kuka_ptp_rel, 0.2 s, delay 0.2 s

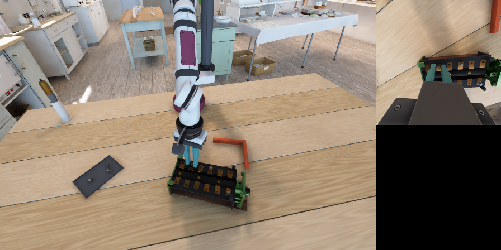R joints 9 40 92 -15 55 -168, 438 -67 90, 0 0 -100, 58 82 0, 15. Camera 762 -117 539, -74 10 -66, 17 98 -4

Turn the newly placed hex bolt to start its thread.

GRIP(12.1)
